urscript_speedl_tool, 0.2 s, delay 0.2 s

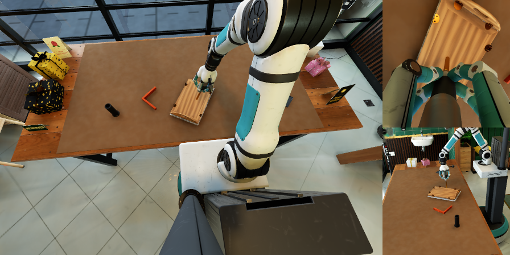R 62 665 521, -21 98 -6, -63 -8 77, 20, tips 0 -22 144, 17 -6 141, 10 12 140, -11 13 142, -19 -7 143. Base. Camera 836, 0 92 38, 100 0 0

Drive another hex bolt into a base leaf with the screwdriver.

speedl(in_tool([0.150, 0.142, 0.024, 0.20, -0.21, -1.26]), a=5)
rq_move(246)
set_thumb([0.000, 0.000, 0.000])
set_index([0.000, 0.000, 0.000])
set_middle([0.000, 0.000, 0.000])
set_ring([0.000, 0.000, 0.000])
set_little([0.000, 0.000, 0.000])
set_base([0.000, 0.000, 0.00])
